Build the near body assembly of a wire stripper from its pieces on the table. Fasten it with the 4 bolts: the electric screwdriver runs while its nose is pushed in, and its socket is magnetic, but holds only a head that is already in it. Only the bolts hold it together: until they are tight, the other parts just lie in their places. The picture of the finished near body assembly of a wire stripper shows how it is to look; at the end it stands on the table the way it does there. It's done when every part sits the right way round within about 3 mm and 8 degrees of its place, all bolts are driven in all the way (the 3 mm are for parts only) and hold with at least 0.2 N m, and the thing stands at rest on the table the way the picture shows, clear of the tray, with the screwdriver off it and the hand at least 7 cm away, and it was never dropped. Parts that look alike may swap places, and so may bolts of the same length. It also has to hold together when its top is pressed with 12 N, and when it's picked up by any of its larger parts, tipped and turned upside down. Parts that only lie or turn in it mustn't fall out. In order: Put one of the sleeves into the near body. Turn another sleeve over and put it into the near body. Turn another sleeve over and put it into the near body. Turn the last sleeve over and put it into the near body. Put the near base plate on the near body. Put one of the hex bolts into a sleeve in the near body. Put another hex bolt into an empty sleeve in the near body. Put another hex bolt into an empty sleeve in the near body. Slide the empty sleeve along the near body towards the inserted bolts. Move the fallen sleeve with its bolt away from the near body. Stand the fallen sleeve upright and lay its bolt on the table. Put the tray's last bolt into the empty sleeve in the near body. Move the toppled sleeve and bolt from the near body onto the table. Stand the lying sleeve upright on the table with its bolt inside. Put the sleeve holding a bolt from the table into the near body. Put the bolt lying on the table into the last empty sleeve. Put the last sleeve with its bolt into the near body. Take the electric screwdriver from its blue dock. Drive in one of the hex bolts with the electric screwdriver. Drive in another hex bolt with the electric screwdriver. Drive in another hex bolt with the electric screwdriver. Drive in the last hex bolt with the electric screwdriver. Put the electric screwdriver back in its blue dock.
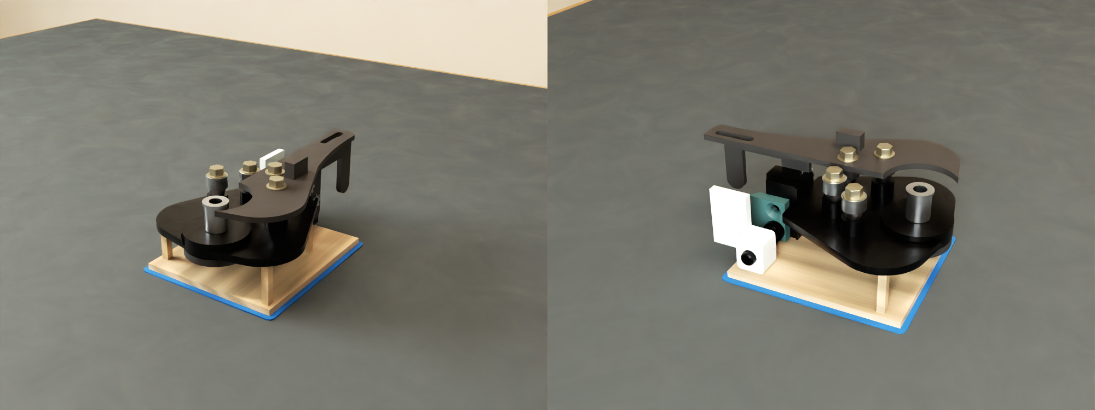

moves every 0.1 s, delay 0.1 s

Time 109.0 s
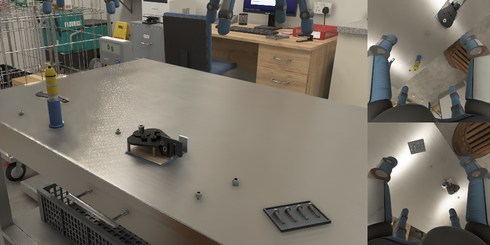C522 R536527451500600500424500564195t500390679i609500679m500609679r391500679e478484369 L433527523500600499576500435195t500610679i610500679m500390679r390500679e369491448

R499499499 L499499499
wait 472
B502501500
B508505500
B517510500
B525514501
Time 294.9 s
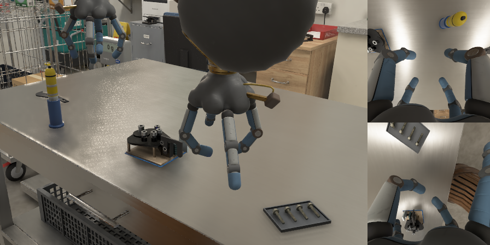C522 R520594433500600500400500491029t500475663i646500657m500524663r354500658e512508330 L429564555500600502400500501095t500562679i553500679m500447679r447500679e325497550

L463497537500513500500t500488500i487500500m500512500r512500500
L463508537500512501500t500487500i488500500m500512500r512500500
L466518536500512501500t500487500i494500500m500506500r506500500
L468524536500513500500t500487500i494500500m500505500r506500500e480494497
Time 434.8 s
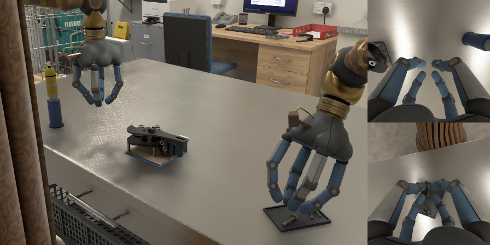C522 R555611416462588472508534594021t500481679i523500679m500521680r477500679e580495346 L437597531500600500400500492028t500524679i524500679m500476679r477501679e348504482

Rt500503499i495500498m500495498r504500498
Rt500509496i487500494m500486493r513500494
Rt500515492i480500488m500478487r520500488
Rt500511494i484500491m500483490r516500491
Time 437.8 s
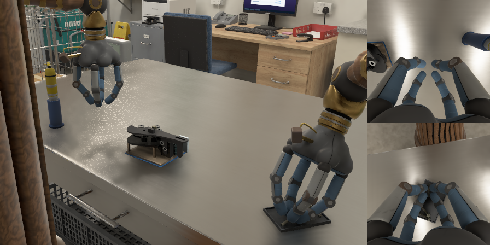C522 R555616416464589470506534594015t500482679i517500679m501517679r482499679e583492352 L437597531500600500400500492028t500524679i524500679m500476679r477501679e348504482

R494500503487500490500m498501500
R494501503487500490500r500503500e506501541
R495501501491499493500m497501500
R497500500496499497500
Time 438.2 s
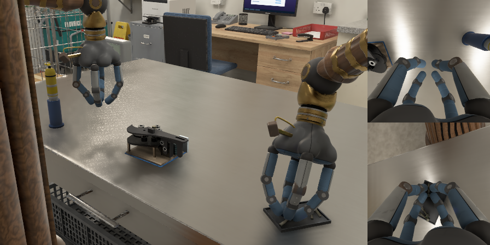C522 R554616417476586455512548587016t500482679i517500679m501518679r482499679e585492366 L437597531500600500400500492028t500524679i524500679m500476679r477501679e348504482

R499498499
R500495498
R499493498r501503499
R498493499t500499500i501500500r500502499
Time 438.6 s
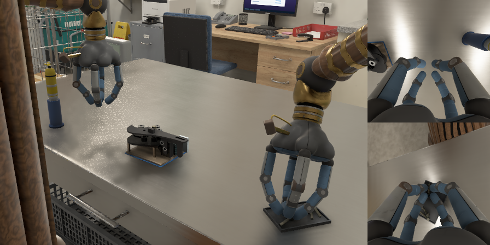C522 R554615416477586455512549587017t500482679i517500679m499519679r482501679e586491366 L437596531500600500400500492028t500524679i524500679m500476679r477501679e347504482

R500494500500501504500t500498500i502500500m499501500r499501499
R503496500501501511500t500499500i501500500m501500500r499499500
R505499500501500515500t500497500i503500500m501503500r496498500
R504500499501500517500t500499500i501500500m502501500r499498500
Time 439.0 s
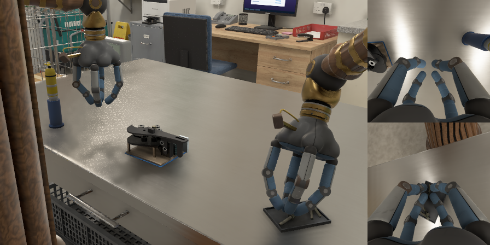C522 R555613417465582455505550587019t500481679i519500679m499519679r481501678e585492365 L437597531500600500400500492028t500524679i524500679m500476679r477501679e347504482

R504500499501500517500t500496500i504500500m501504500r496499500
R504499498500500516500
R502499499500500511500
hold
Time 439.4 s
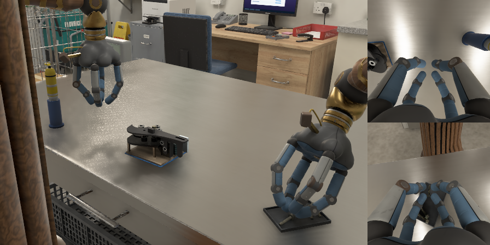C522 R556613417447572455494549587026t500477679i522500678m500523679r478500678e582497366 L437597531500600500400500492028t500524679i524500679m500476679r477501679e347504482

hold
R499499500500500500500
hold
hold
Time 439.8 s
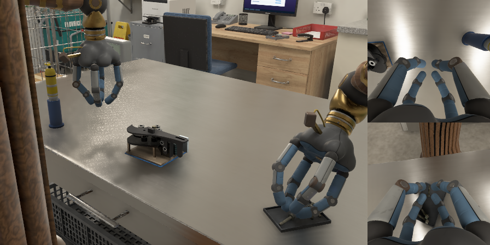C522 R556613417447572455494549587027t500477679i523500679m500523679r477500678e582498366 L437597531500600500400500492028t500524679i524500679m500476679r477501679e347504482

R499499499
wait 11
R499500499500501500500
R499504499500505500500
R500507498500508500500
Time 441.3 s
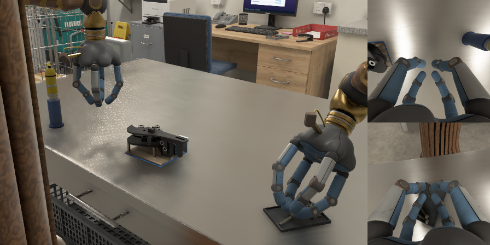C522 R556613417446572456495549587027t500477679i523500679m500523679r477500678e581498366 L437597531500600500400500492028t500524679i524500679m500476679r477501679e347504482

R500506498
R500504499500502499500t500503500i497500500m500496500r502500500e500501503
R499503500t500505500i496500500m500495500r504500500
R499502499t500505500i496500500m500495500
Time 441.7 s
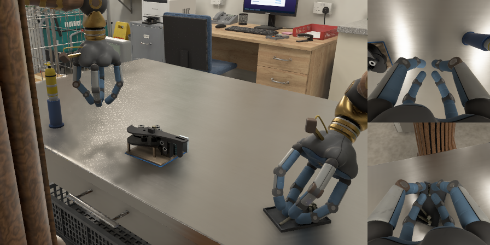C522 R556616417443572460501550587023t500478679i522500679m501521679r478500678e581500365 L437597531500600500400500492028t500524679i524500679m500476679r477501679e347504482

R499502499t500505500i495500500m499495500r504500501
R499502499t500505500i495500500m499500500r498501501
Rt500505500i495500500
Rt500505500i495500500
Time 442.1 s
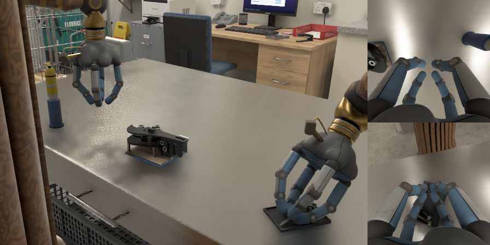C522 R556617417444572460501550587012t500485679i516500679m502517679r482498678e581500365 L437596531500600500400500492028t500524679i524500679m500476679r477501679e347504482

Rt500505500i495500500r497502501
Rt500505500i495500500
Rt500506500i494500500
Ri493500499
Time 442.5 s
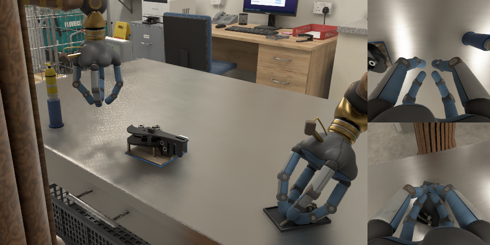C522 R556617417444572460501550587008t500490680i513501680m502517678r482498678e581500365 L437597531500600500400500492028t500524679i524500679m500476679r477501679e347504482

Rt500503498i495499497m498498499r501502500
Rt500503497i495499496
R499499499i495498496
R499496499m498498499
